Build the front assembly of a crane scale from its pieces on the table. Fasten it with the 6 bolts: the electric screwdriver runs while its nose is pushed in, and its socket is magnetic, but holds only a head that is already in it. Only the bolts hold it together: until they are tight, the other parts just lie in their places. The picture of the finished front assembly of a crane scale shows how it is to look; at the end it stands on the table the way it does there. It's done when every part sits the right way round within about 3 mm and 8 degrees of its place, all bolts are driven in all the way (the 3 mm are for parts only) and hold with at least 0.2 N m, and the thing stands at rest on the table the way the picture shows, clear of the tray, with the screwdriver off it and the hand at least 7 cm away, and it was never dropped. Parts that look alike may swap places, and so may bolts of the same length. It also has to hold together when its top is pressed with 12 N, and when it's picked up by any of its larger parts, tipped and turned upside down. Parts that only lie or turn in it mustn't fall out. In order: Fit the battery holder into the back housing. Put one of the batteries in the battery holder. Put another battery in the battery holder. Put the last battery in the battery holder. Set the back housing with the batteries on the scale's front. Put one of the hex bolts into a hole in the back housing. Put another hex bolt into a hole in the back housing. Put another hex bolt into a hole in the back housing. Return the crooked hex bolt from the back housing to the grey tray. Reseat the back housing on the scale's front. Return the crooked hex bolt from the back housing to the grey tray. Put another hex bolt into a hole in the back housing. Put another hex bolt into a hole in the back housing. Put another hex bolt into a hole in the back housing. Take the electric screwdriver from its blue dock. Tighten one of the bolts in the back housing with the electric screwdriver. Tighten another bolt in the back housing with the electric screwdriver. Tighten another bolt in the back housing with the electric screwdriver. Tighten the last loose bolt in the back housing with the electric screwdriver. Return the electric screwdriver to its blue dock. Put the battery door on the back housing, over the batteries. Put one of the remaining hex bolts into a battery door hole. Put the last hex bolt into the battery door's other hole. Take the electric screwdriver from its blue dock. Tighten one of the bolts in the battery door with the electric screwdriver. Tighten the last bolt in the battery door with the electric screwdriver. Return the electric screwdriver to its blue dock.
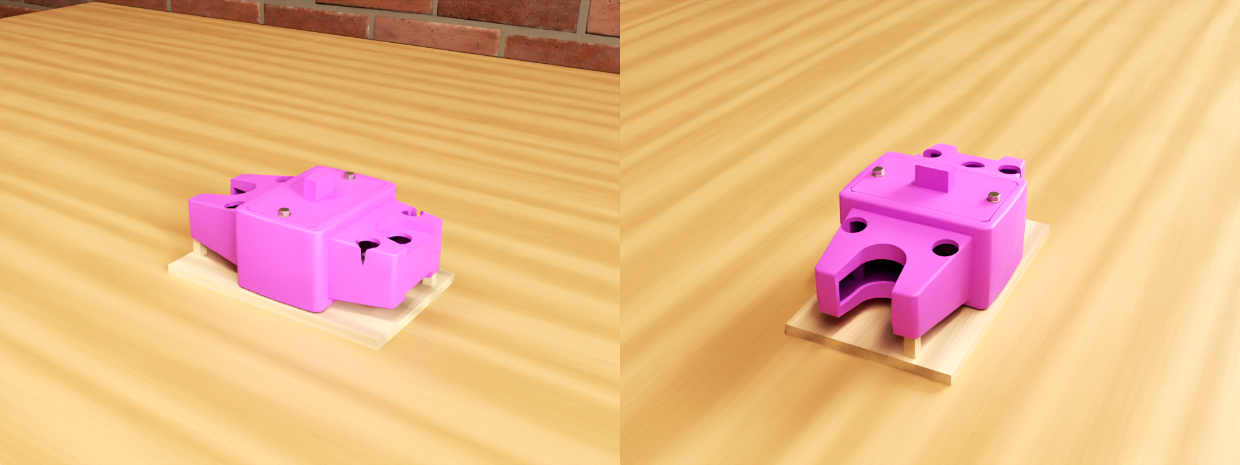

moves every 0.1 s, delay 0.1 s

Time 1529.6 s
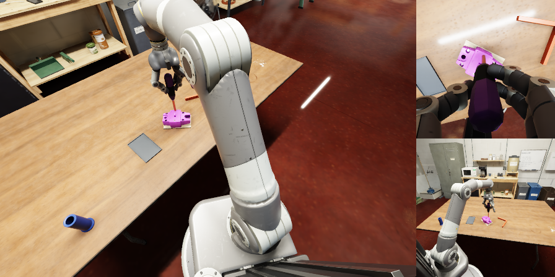C556 R458626403505600496589498545021t500475674i530511676m500519677r470595676e502542320

hold
hold
hold
hold
hold
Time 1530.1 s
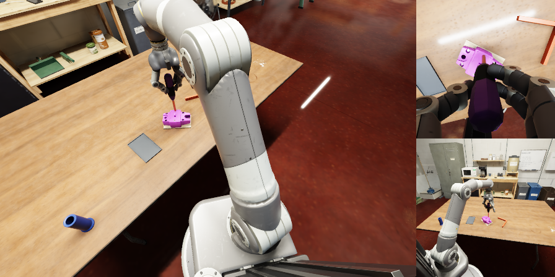C556 R458626403505600496589498545021t500475674i530511676m500519677r470595676e501542320

hold
hold
hold
hold
hold
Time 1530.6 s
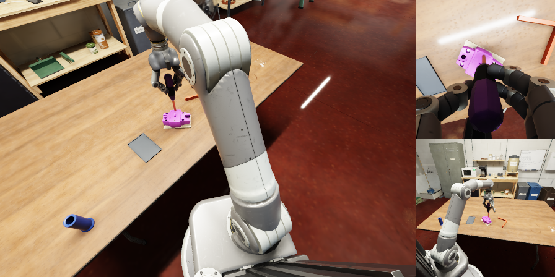C556 R458626403505600496589498545021t500475674i530511676m500519677r470595676e501542320

hold
hold
hold
hold
hold
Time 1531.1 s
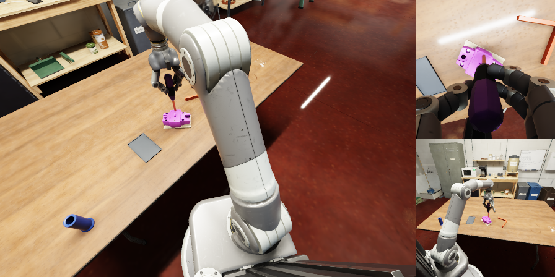C556 R458626403505600496589498545021t500475674i530511676m500519677r470595676e501542320

hold
hold
hold
R499506500
R499507500
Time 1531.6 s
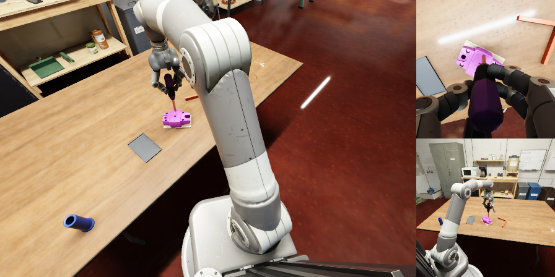C556 R458626403505600496589498545021t500475674i530511676m500519677r470595676e501543320

R499507500
R499508500499500499500
R499509500
R500509500
hold
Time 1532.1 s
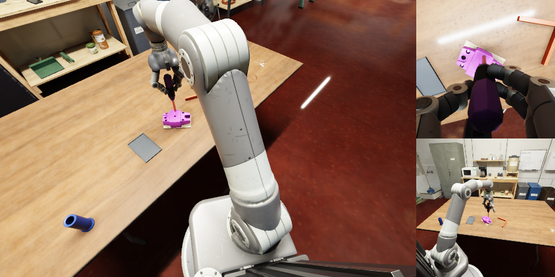C556 R458627403505600496589497545021t500475674i530511675m500519677r470595676e501543321

R500509500
hold
R500510500
Rm500476489
Ri500487494m500478492
